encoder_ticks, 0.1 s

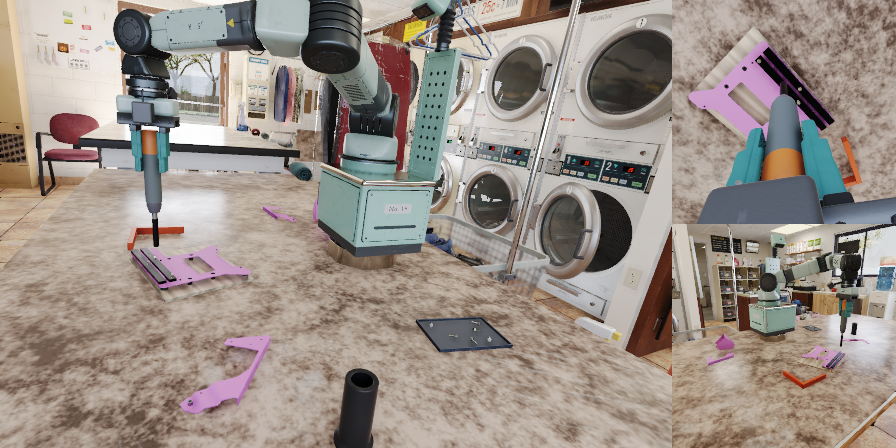R joints -52 71 -83 92 -109 -83 66, 519 52 245, -1 1 -100, 97 -24 -1, 30. Camera 500 835 371, -42 -86 -28, -91 41 10
1459,2852,1105,3093,806,1098,2801,30

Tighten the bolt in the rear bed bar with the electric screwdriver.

1505,2872,1106,3076,824,1100,2798,0
